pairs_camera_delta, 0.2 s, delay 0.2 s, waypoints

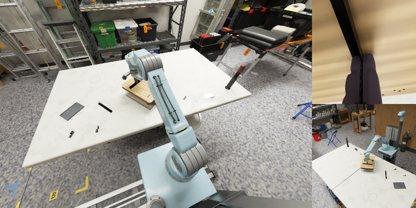R -164 -187 863, -1 62 79, -80 -48 36, 1. Base. Camera 675, 0 -62 -78

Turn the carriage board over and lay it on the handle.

position x=+0 y=+1 z=+1 grip=-1 | base forward=+0 left=+0 turn_left=+0.0
